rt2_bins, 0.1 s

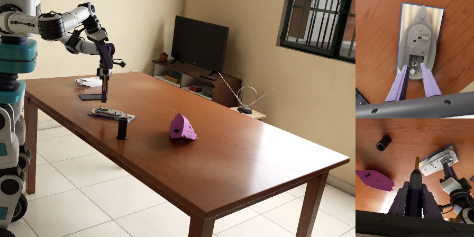R 467 -170 309, 42 18 -89, -37 93 1, 29. L 473 9 82, 1 1 -100, -16 -99 -1, 30. Base. Camera 335 -2084 726, 24 92 -32, 97 -21 12

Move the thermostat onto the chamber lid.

0 128 128 128 128 128 128 217 128 128 126 128 128 128 196 128 128 128
